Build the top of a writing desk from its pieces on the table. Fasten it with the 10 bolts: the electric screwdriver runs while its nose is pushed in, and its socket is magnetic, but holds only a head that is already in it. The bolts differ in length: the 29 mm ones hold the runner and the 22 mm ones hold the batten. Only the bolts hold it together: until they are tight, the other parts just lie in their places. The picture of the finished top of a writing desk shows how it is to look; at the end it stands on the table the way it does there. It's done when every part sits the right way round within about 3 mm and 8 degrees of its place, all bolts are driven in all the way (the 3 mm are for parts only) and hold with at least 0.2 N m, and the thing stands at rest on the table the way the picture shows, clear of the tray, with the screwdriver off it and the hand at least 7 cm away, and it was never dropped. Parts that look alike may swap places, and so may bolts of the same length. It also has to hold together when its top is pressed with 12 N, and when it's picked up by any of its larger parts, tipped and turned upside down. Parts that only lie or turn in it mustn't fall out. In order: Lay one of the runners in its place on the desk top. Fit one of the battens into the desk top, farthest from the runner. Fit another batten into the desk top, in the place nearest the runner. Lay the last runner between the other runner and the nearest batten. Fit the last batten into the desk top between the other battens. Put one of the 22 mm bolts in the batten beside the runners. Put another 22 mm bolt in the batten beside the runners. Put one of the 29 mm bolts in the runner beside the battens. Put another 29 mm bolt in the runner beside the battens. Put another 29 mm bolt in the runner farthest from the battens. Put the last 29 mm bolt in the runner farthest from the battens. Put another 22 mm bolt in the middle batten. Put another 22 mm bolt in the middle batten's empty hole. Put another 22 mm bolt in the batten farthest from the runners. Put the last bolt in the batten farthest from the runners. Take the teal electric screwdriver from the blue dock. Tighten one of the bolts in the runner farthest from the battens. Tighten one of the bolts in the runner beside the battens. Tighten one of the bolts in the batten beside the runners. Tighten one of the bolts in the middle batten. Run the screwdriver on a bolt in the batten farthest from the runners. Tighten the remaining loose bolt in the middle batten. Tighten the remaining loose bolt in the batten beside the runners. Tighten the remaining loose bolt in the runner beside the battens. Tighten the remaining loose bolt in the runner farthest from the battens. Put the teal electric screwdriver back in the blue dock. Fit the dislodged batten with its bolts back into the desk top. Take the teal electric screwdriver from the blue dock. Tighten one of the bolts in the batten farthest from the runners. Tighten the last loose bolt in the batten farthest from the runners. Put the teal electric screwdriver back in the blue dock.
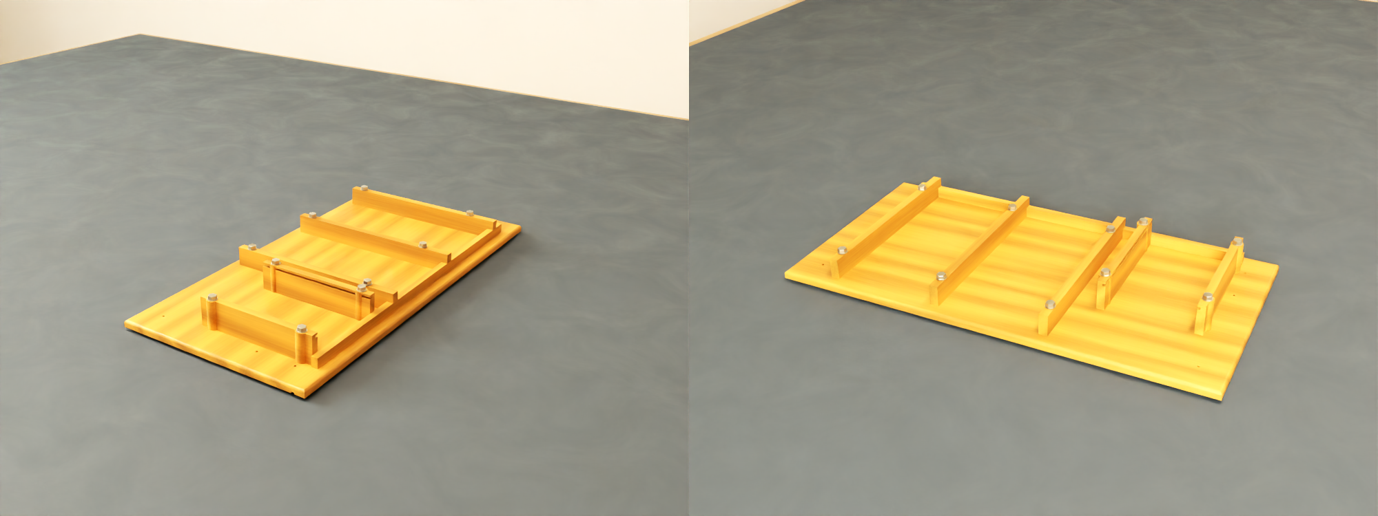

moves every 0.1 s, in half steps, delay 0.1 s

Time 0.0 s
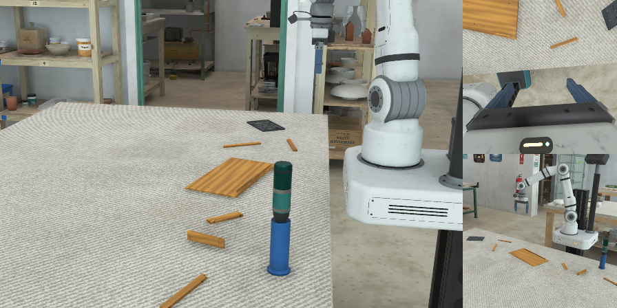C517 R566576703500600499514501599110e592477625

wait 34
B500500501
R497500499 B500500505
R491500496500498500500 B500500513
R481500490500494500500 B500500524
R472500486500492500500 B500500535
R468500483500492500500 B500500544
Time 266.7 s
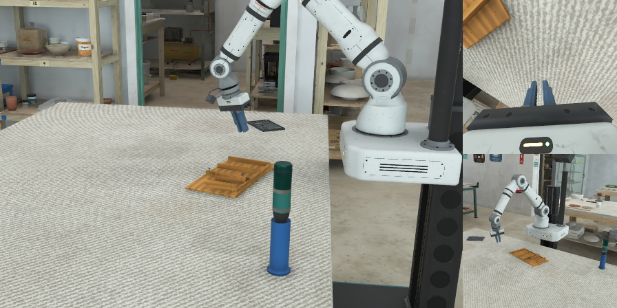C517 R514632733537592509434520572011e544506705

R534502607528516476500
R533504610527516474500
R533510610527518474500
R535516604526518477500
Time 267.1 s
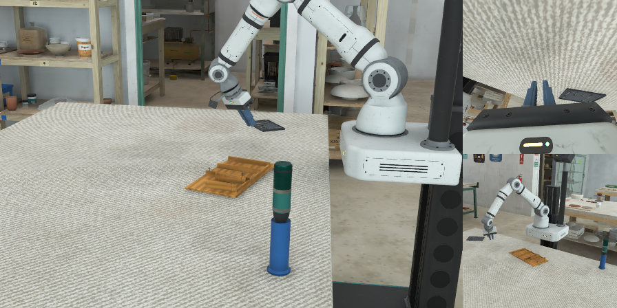C517 R521633756555581520447516583011e541516716

R535520600526516477500
R534518598526516477500
R530520591524514477500
R528520580522512481500
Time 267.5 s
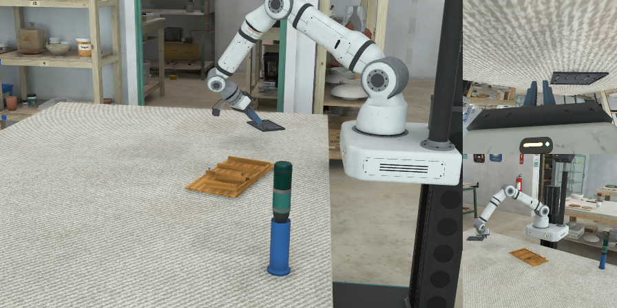C517 R528636777570567525460507591011e538530727

R524522560516510487500
R517522539510506490500
R508518518506502494500
R504514507
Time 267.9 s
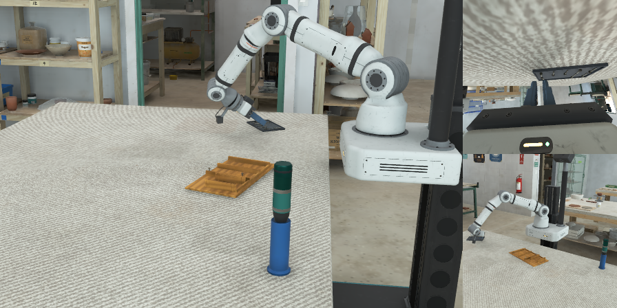C517 R532640788577558526466502594011e537539732

hold
hold
hold
hold
hold
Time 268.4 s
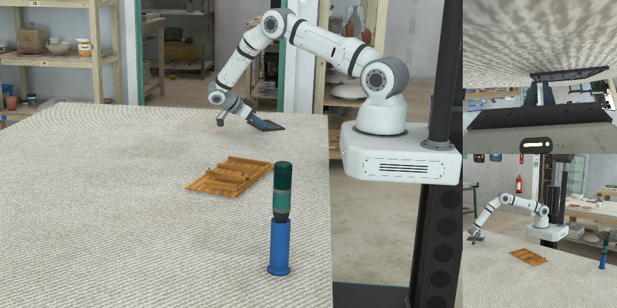C517 R533642789577557527466501594011e537541733

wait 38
R503502501
R506504503
R508504502
R508502502
R505502502
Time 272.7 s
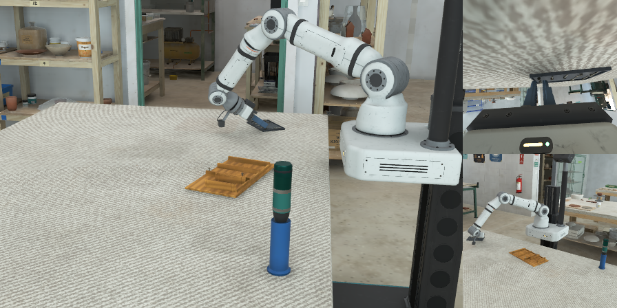C517 R534643789577557527466501594011e537541733

R505502502
R503502501500502500500
R501502502500508500500
R499502503500516500500
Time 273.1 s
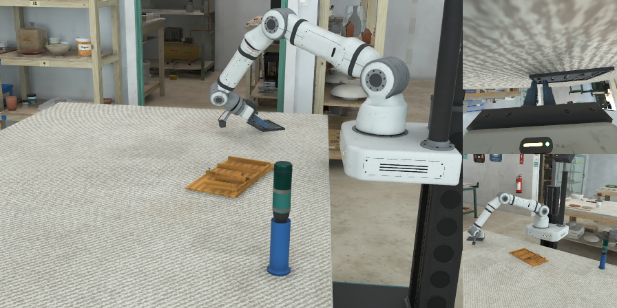C517 R535643790578557525469501595011e538542734

R497500504500514500500
R499500503
hold
R502504499500498500500
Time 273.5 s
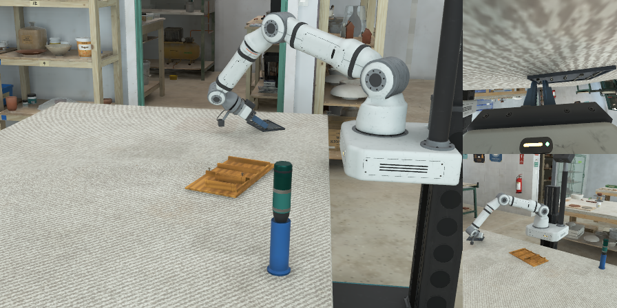C517 R535644790579557520475501597011e538544736

R502504499
R503506501
hold
hold
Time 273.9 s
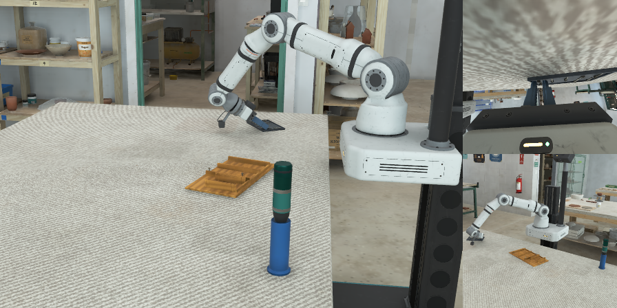C517 R535645790579557521474501597011e538545736

R500500500500500500489
hold
hold
hold
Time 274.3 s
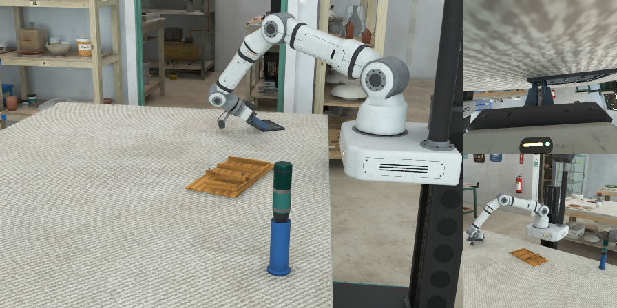C517 R535645790579557521474501597006e538545736

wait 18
R500498500
R499492498
R497484490498498501500
R496480477496496505500
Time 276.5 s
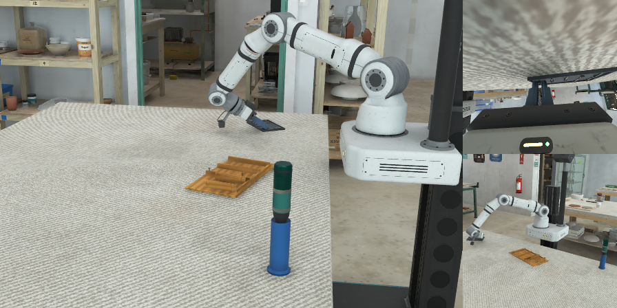C517 R535643789579557521473501596006e538543735

R492476461492494511500
R486472442488492516500
R480470422485490518500
R475470409482488521500
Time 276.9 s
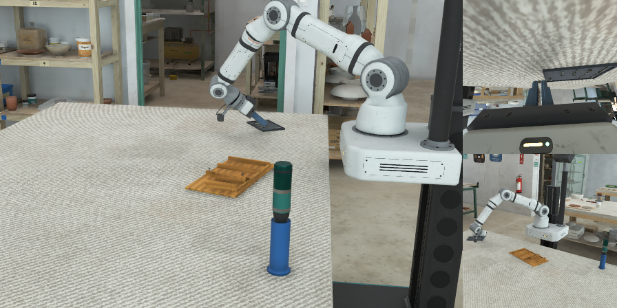C517 R533639780573565521468505595006e539534731

R470468400480486522500
R469470398480486525500
R469474398480486525500
R470480400480486525500
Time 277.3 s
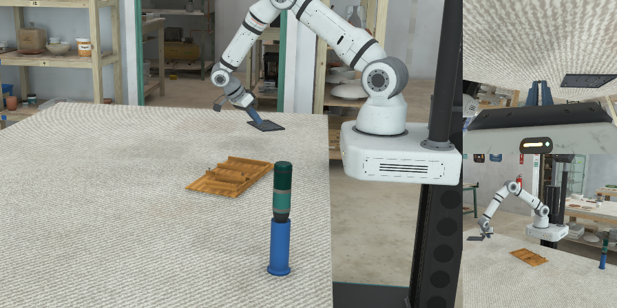C517 R525632757556581518455512589006e543513715

R469486398479486523500
R466492398479486523500
R465494396478486526500
R467496395478486526500
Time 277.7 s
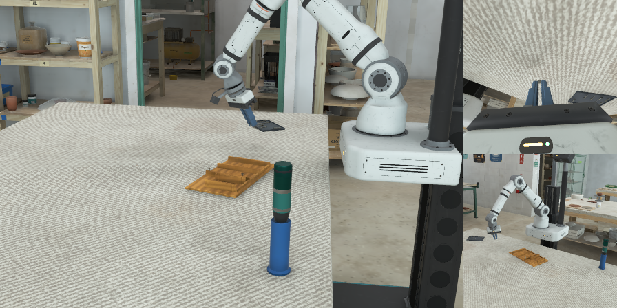C517 R518630735540591511444515581006e547503704

R469496394478486526500
R467498395480486525500
R467500395480484525500
R466498393478484526500
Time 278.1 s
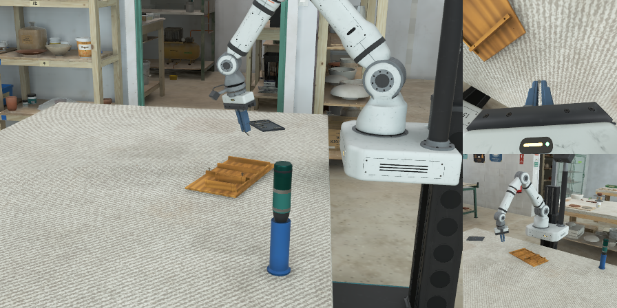C517 R512630715524597502434515573006e550498697

R467496390478484526500
R466494393478486526500
R466494393478486526500
R469496391477484524500
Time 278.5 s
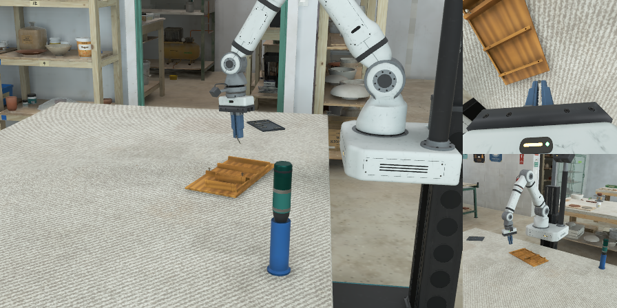C517 R505629692506599488423512563006e553494689

R471498390478484526500
R469500391478484526500
R470500393478484526500
R471502395478486526500
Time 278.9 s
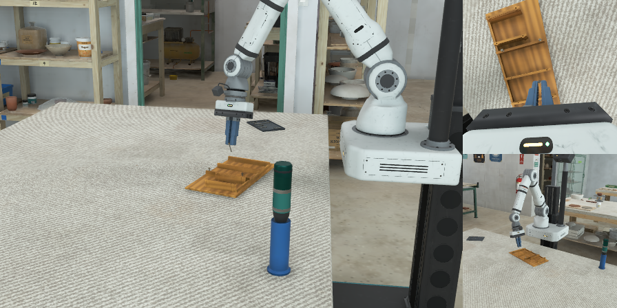C517 R498629666489595471414505551006e553492679

R473502401480486525500
R472506413482486521500
R474510428485490518500
R483516448489494513500
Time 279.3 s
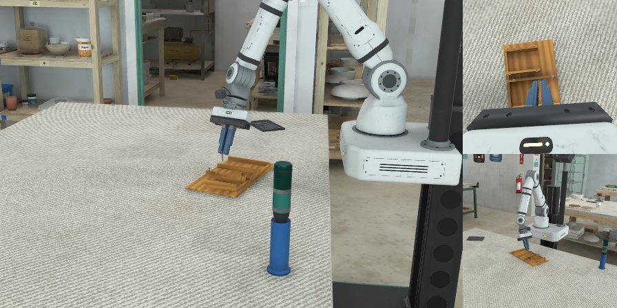C517 R494630649479589460410498543006e550494675

R491514466493496508500
R496512484
R497508495
hold
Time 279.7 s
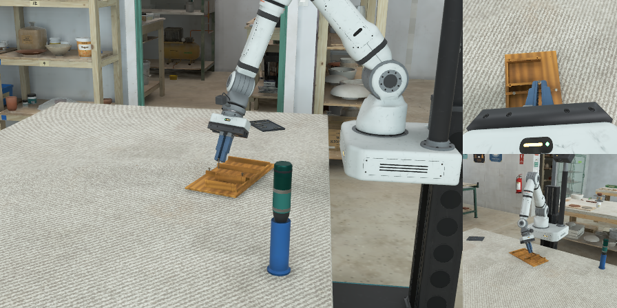C517 R492633643476586456409496541006e547497672

hold
hold
hold
hold
hold
hold
hold
R502500499
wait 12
R500500500
R500504500
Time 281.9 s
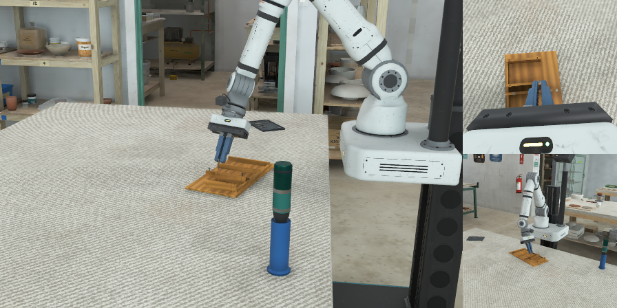C517 R492633643476586455409496541006e546497672

R500508500
R502508499
R502508499
R500506500
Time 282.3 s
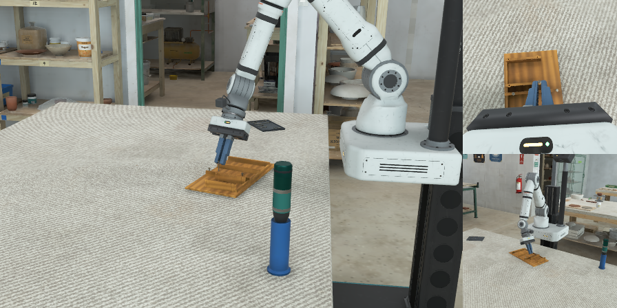C517 R492635643476586455409496541006e545498672

R500504500
R500504500
R500504500
R500504500
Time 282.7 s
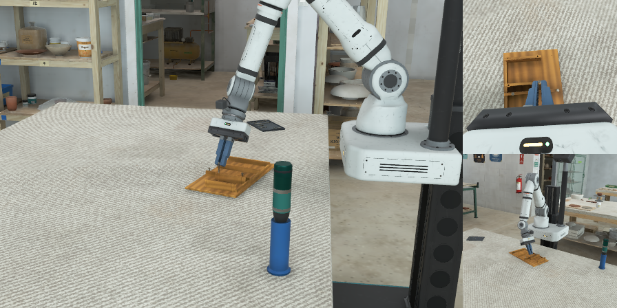C517 R492636643476586455409496541006e544499672

R500506500
R500506500
R500508500
R503510501
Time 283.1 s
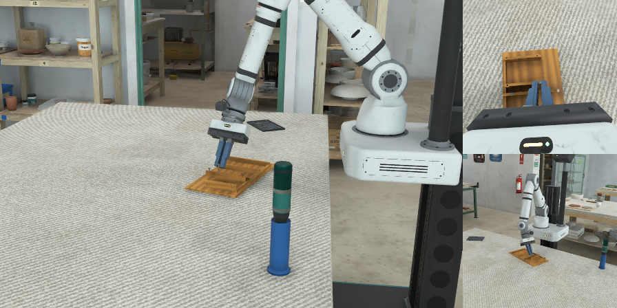C517 R492637643476586455409496541006e543500671

R503510501
R500510500
R500510500
R500510500
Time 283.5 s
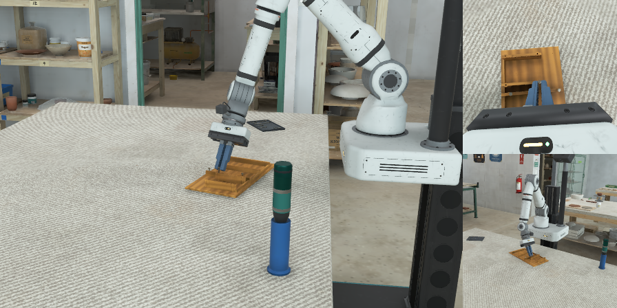C517 R492640643476586455409496541006e541501671

R500508500
R500506500
R500504500
hold
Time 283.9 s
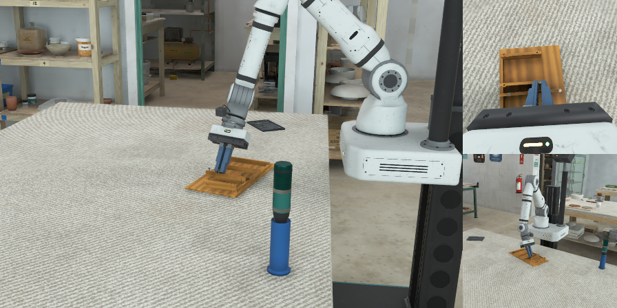C517 R492641643476586455409496541006e540502671

R501500497
R502500499
hold
R502500503
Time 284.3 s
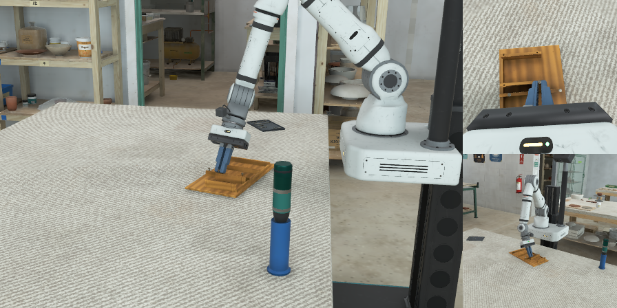C517 R492641643476586455409495541006e540502671

hold
R498500501
hold
R499502498
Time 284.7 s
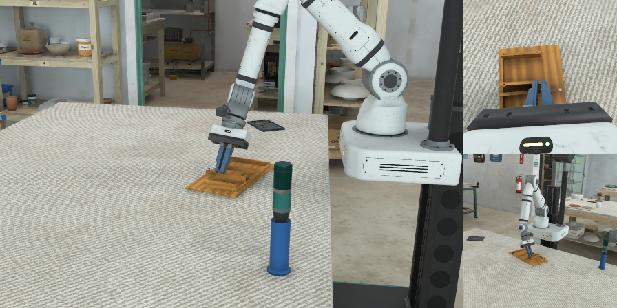C517 R492641643476586455409496541006e540503672

R501502497
hold
hold
hold
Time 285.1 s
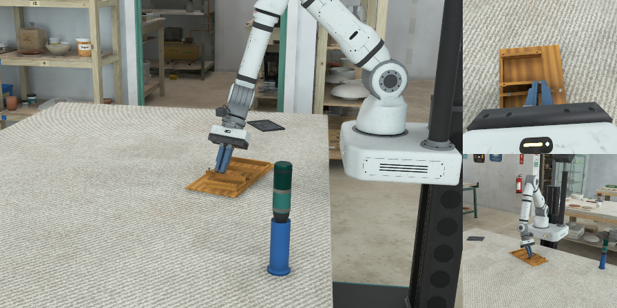C517 R492641643476586455409496541006e540503671

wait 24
R500500500
R500500500500498500514
R500500500500498500505
hold
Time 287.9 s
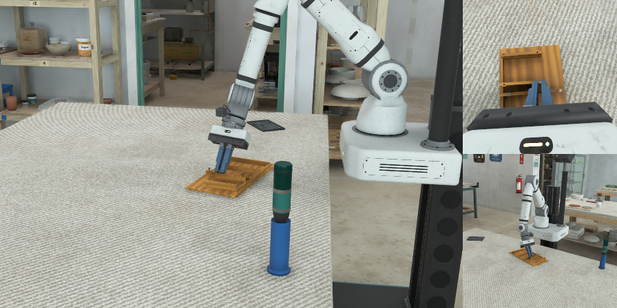C517 R492641643476586455409496540006e540503672

hold
R500496500
R498488501
R499482503
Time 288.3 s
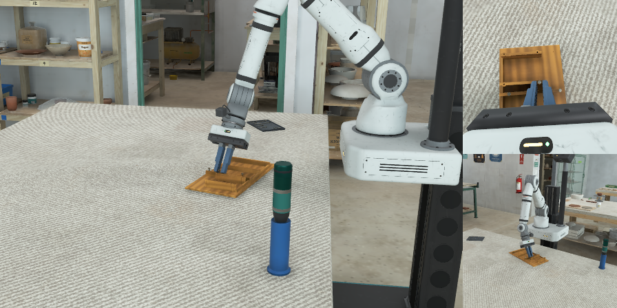C517 R492641643476586455409496540011e541502672

R501480502
R502482499
R501482497
R503482505502502499500
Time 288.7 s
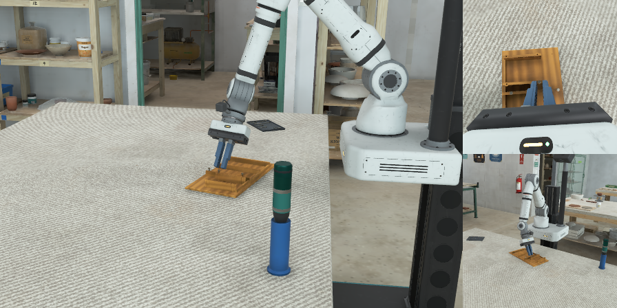C517 R492637643476586455409496540011e543500672

R503482519503502496500
R507482537507504492500
R511484560512506489500
R515490581516508487500
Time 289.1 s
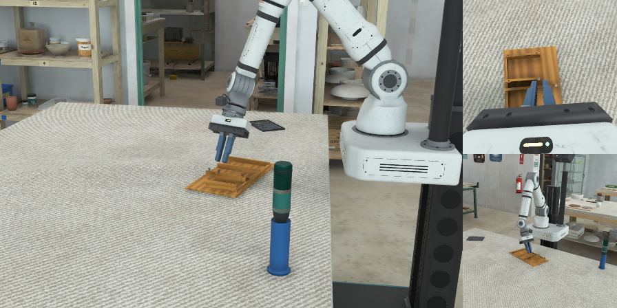C517 R493633648479589459409498542011e548496675

R519502599518508483500
R520508610521510479500
R520508615522510478500
R523504615522510478500
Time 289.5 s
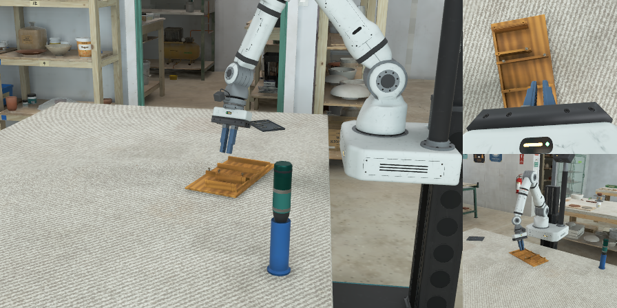C517 R497633670488595472413503548011e550495683

R525504616522510478500
R523504615522510478500
R522504614522510478500
R521502612524510477500
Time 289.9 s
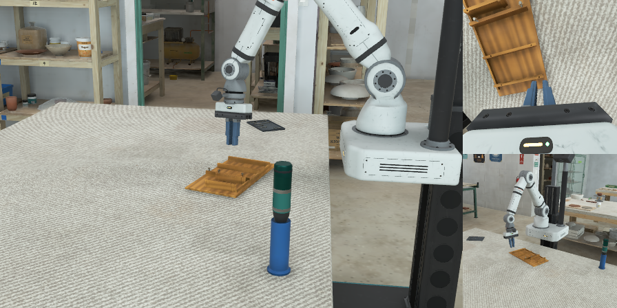C517 R502634695501599488417508555011e550496691

R521500612525510479500
R519498613523510480500
R521498612522510478500
R522498614522510478500
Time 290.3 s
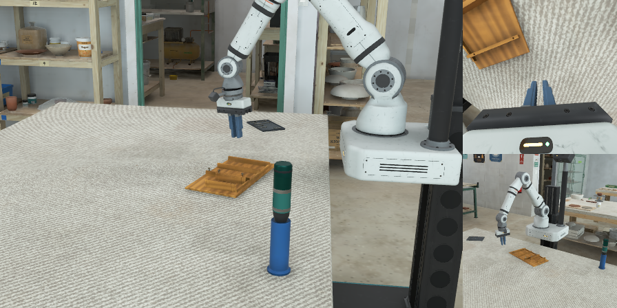C517 R507634719516599503423510563011e548500699

R524498613522510478500
R524498613522510478500
R523498611522510478500
R523500611522510478500
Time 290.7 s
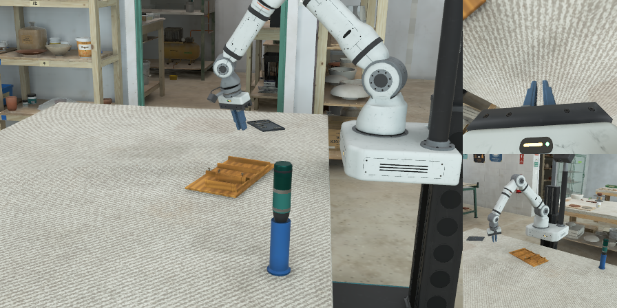C517 R511633740529594515429511569011e546504705

R523502611522510478500
R524504610522510478500
R526508609522510478500
R525510607522510478500
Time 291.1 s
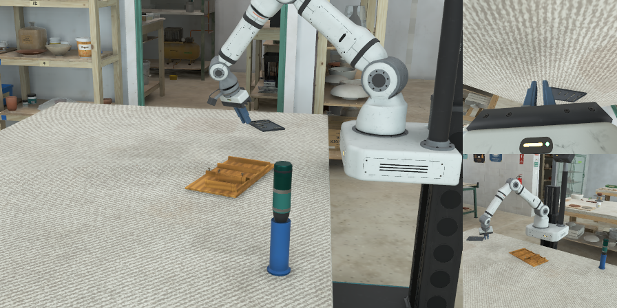C517 R516633763545585527436510576011e543513715

R521512605522508478500
R519514604521508479500
R520518606521510479500
R519522601522508481500
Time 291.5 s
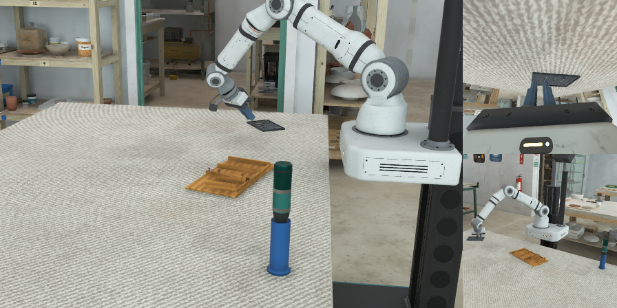C517 R521635786559573535443507582011e539527726

R517522589518508483500
R512520567514506488500
R510520547510504490500
R506516527
